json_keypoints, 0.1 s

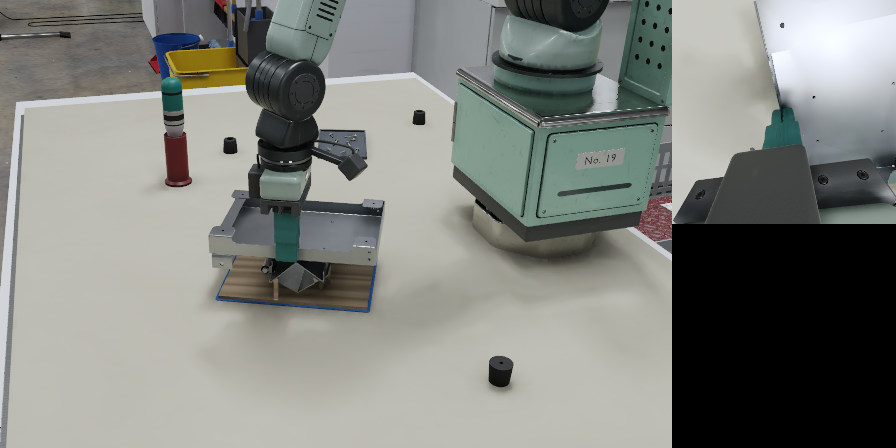R 438 106 83, 0 0 -100, -42 -91 0, 1. Camera 674 1009 591, -28 -85 -45, -95 31 2
{"arm": {"points": [438.6, 105.7, 203.1, 442.6, 115.2, 83.1, 433.8, 96.2, 83.1]}}

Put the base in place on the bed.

{"arm": {"points": [439.3, 104.7, 202.1, 445.4, 121.5, 82.1, 431.1, 89.7, 82.0]}}
